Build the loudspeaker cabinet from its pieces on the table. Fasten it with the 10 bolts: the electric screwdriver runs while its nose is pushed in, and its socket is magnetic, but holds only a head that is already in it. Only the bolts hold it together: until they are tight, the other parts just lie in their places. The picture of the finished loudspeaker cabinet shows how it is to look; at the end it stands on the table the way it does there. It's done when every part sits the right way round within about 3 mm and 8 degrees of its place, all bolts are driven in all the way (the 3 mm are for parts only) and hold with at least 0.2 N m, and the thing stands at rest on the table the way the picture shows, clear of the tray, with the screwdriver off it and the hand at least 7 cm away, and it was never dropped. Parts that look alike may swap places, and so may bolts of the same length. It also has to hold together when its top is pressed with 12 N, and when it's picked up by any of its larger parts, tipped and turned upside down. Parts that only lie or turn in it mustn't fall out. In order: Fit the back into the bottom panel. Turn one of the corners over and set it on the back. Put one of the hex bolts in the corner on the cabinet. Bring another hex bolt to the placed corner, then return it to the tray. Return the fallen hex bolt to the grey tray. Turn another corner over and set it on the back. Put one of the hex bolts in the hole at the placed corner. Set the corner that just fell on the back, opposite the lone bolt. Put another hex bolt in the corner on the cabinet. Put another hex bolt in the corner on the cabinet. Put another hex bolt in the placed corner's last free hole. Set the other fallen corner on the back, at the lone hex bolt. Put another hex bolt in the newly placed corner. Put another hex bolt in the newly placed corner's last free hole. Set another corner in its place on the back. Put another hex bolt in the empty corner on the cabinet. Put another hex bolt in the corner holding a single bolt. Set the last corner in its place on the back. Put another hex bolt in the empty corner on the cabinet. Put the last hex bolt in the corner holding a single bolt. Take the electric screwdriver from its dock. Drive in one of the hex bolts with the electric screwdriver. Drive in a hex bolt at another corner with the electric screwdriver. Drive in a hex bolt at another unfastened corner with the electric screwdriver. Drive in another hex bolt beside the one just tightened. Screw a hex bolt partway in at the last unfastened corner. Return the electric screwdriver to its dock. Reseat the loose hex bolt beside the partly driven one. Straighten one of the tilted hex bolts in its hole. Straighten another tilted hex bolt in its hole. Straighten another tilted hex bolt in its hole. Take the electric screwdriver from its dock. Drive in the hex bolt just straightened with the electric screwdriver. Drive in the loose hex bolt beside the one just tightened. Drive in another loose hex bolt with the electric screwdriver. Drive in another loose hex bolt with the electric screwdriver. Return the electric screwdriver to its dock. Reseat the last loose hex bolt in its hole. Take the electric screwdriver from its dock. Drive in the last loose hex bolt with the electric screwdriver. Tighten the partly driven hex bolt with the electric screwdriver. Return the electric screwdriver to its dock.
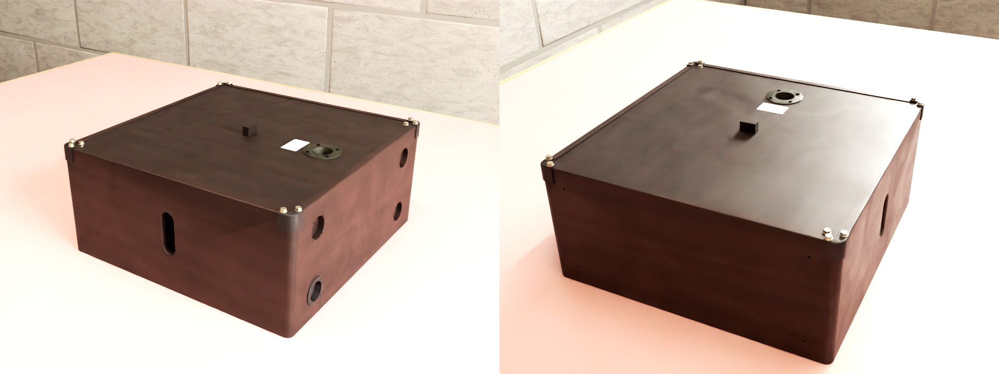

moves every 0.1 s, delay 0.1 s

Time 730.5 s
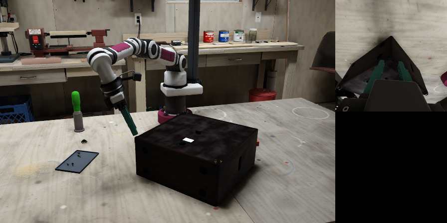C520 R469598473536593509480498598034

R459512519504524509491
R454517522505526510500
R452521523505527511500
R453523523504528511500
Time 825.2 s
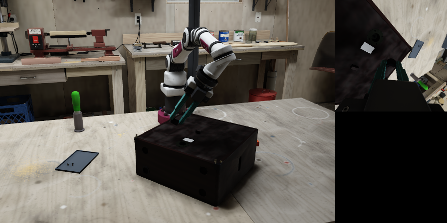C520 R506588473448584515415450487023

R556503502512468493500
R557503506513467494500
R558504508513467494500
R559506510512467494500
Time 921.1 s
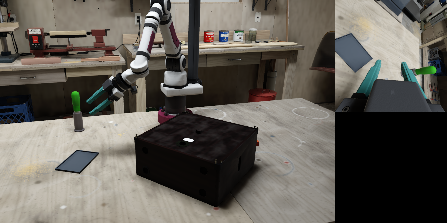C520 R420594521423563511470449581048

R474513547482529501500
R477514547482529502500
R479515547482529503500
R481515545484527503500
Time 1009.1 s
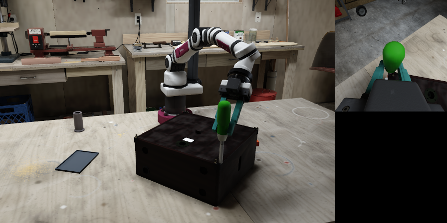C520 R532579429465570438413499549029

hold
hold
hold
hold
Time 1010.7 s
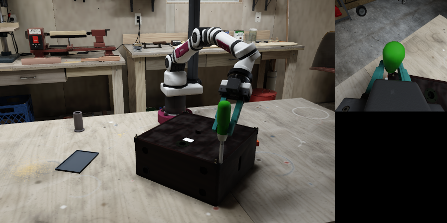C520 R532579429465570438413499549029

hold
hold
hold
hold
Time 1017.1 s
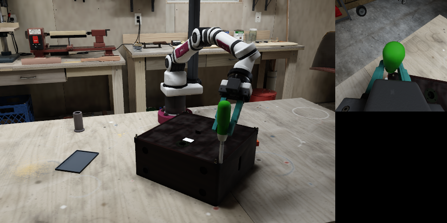C520 R532579429465570438413499549029

hold
hold
hold
hold
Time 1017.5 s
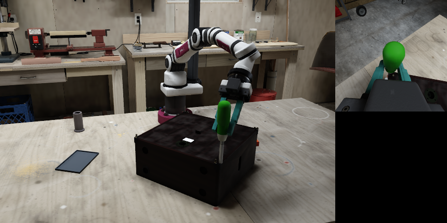C520 R532579429465570438413499549029

hold
hold
hold
hold
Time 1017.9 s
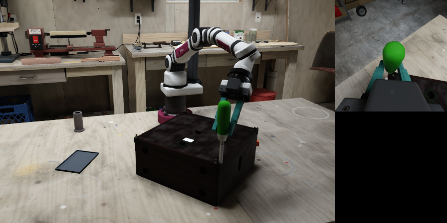C520 R532579429465570438413499549029

hold
hold
hold
hold
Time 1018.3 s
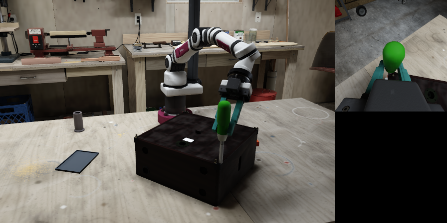C520 R532579429465570438413499549029

hold
hold
hold
hold
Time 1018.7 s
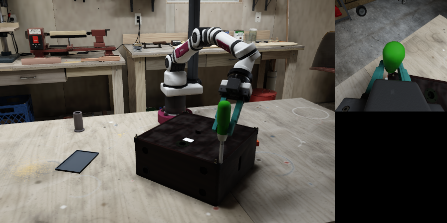C520 R532579429465570438413499549029

hold
hold
hold
hold
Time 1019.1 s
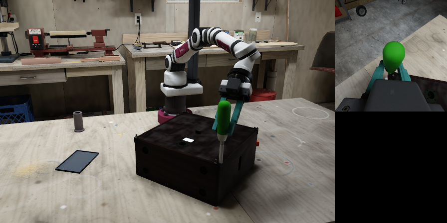C520 R532579429465570438413499549029

hold
R500501500
R500498500
R499494500
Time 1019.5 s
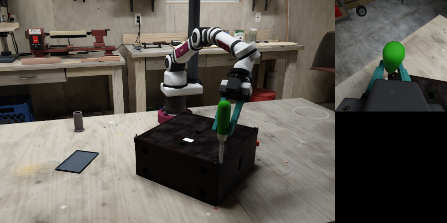C520 R532579429465570438413499549029

R499491501
R500486501
R500489501
R496494502
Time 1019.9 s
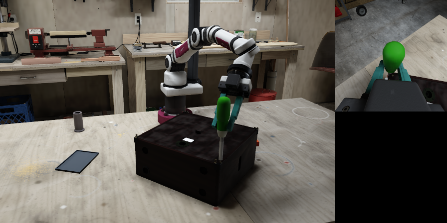C520 R532576429465571439413500549029

R493497503
R493500504
R495502503
hold
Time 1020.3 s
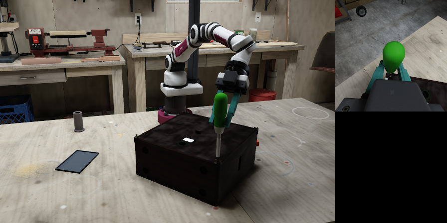C520 R530574430465571439413500549029

hold
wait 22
R500500501
R500502501
R500503501
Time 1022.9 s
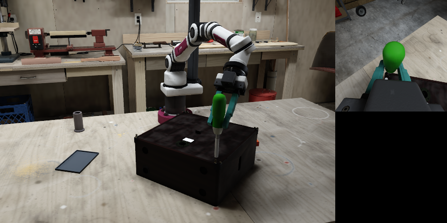C520 R529575430465571439413499549029

R500504501
R500503501
R499502501
R499501500
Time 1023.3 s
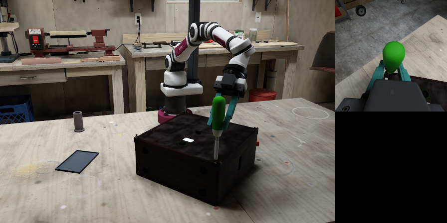C520 R529577431465571439413499549029

R500502500
hold
R501502499
R501503499
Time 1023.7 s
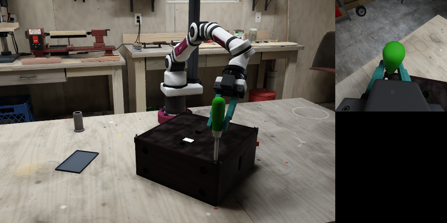C520 R529577431465571438413500549029

R500503500
R500504501
hold
R500504500
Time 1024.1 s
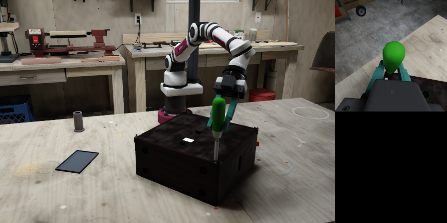C520 R529578431465571438413500549029

hold
R499504500
hold
hold
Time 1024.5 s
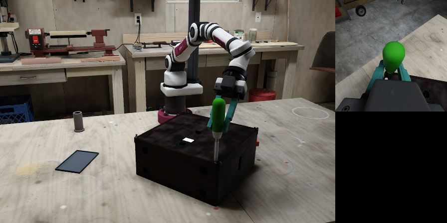C520 R529578431465571438413500549029

R500503500
hold
hold
hold
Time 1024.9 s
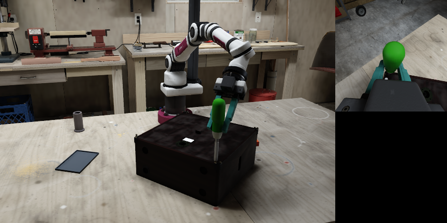C520 R529578431465571438413500549029

hold
hold
R499503500
hold
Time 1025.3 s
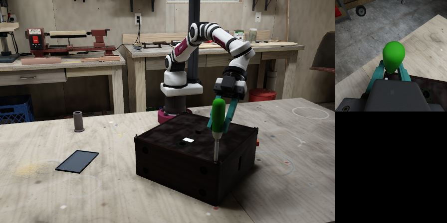C520 R529578431465571438413500549029

hold
R499504500
hold
hold
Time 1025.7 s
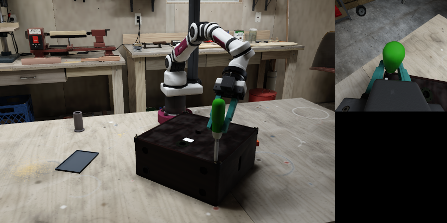C520 R529579431465571438413500549029

hold
R500504500
hold
hold
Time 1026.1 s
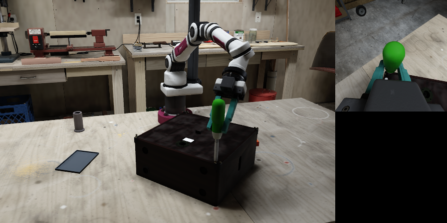C520 R529579431465571438413500549029

hold
hold
hold
hold
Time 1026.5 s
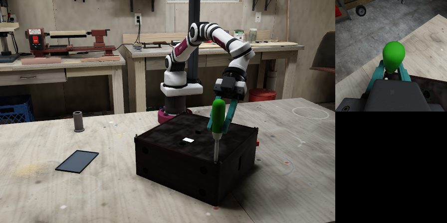C520 R529579431465571438413500549029

R499503499
hold
hold
R500504500
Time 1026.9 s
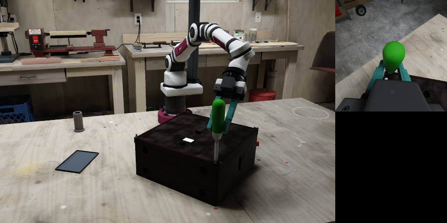C520 R529579431465571439413500549029

R499504500
hold
hold
hold
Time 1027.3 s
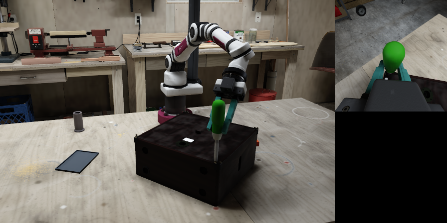C520 R529579431465571438413500549029

R500503500
hold
hold
hold
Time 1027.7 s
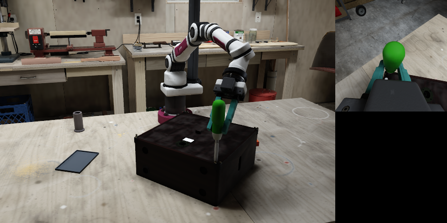C520 R529579431465571438413500549029

hold
R500504500
hold
hold
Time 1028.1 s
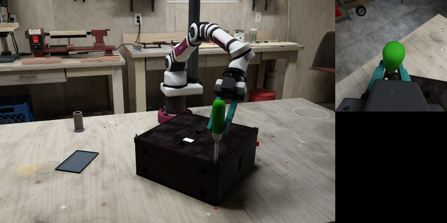C520 R529579431465571438413500549029

hold
hold
hold
hold
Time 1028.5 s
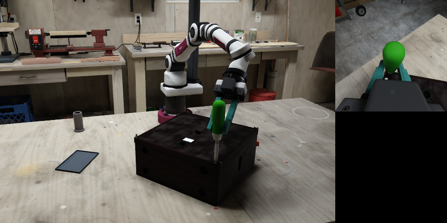C520 R529580431465571438413499549029

hold
hold
hold
hold
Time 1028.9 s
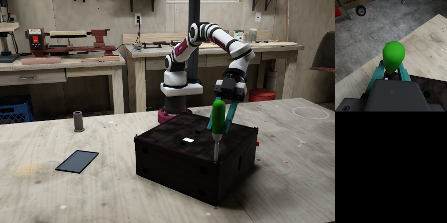C520 R529580431465571438413499549029

hold
hold
hold
hold
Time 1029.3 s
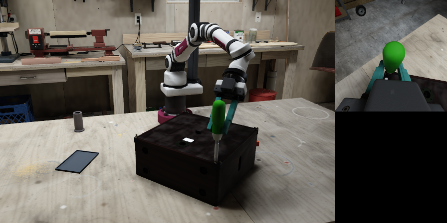C520 R529580431465571438413499549029

hold
hold
hold
hold
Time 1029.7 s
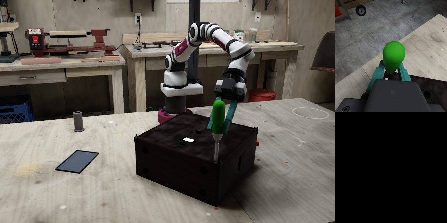C520 R529580431465571438413499549029

hold
hold
hold
hold
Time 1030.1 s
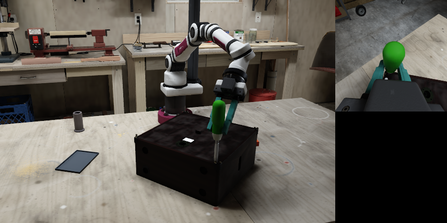C520 R529580431465571438413499549029

hold
hold
hold
hold
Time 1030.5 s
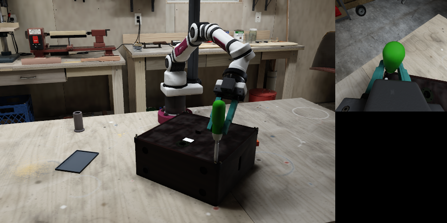C520 R529580431465571438413499549029

hold
hold
hold
hold
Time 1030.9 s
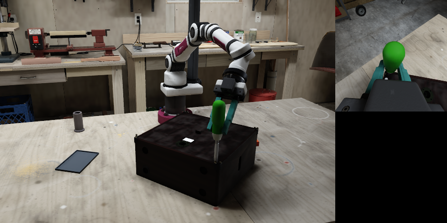C520 R529580431465571438413499549029

hold
hold
hold
hold
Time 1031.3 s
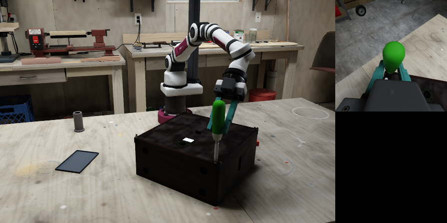C520 R529580431465571438413499549029

hold
hold
hold
hold
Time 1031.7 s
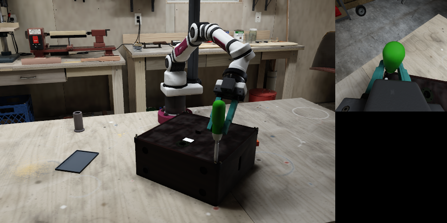C520 R529580431465571438413499549029

hold
hold
hold
hold
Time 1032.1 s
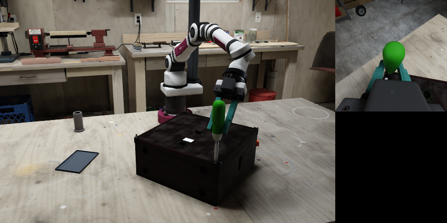C520 R529580431465571438413499549029

hold
hold
hold
hold
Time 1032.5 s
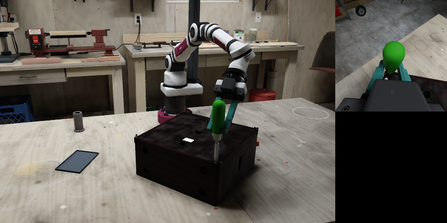C520 R529580431465571438413499549029

hold
hold
hold
hold
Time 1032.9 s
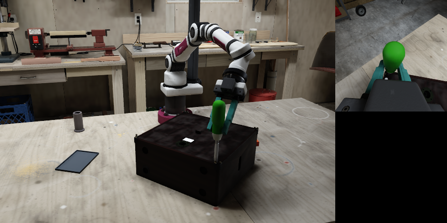C520 R529580431465571438413499549029

hold
hold
hold
hold
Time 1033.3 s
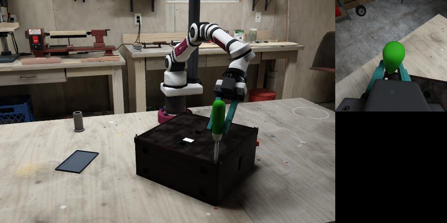C520 R529580431465571438413499549029

hold
hold
hold
hold
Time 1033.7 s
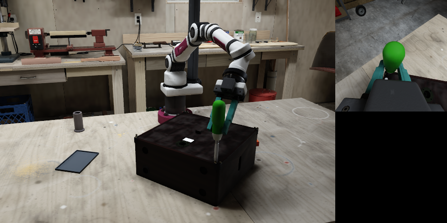C520 R529580431465571438413499549029

hold
hold
hold
hold
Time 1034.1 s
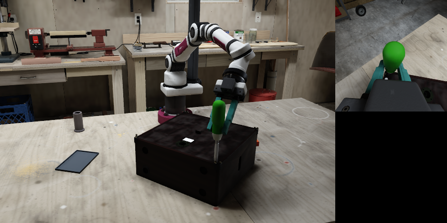C520 R529580431465571438413499549029

hold
hold
hold
hold
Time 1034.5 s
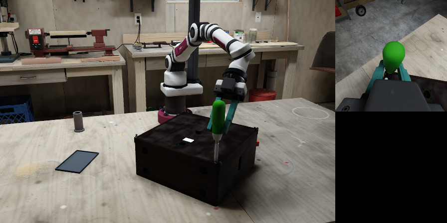C520 R529580431465571438413499549029

hold
hold
hold
hold
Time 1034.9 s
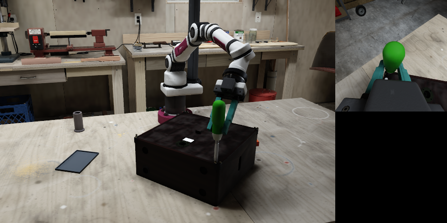C520 R529580431465571438413499549029

hold
hold
hold
R500501500
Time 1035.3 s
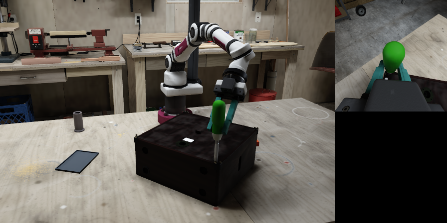C520 R529580431465571438413499549029

R500499500
R500496500
R500493500
R500489500
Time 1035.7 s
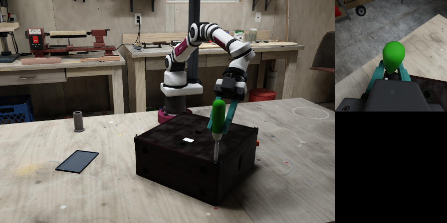C520 R529579431465571439413499549029

R497489502500502500500
R489490505500506500500
R479490510501512499500
R467491517502519499500
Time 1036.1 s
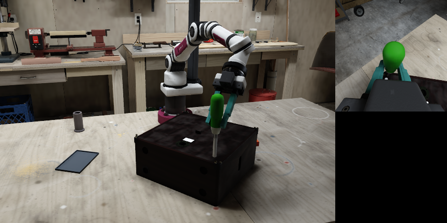C520 R527575432463571440415500553029

R458492523502525499500
R452493528501528499500
R449495531501530500500
R447497532502532500500
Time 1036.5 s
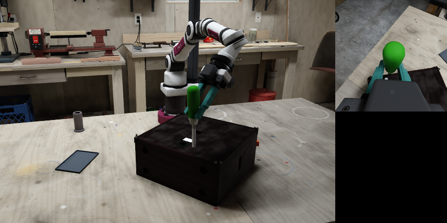C520 R510571441448573457437500577029

R448500533501532501500
R451502537501532502500
R454504540501532503500
R458505538500531503500
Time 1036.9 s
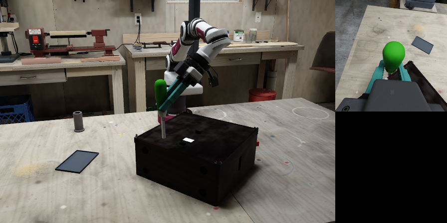C520 R488571455434574486478499598029

R464505533500528504500
R471505526501523504500
R480506518501516503500
R490504510
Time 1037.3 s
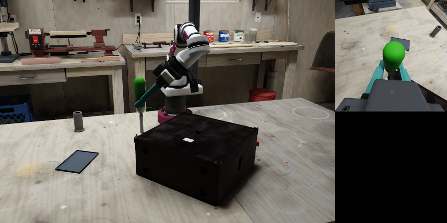C520 R472573469430571513518499598029

R496503504500503501500
R499501501500501500500
hold
hold
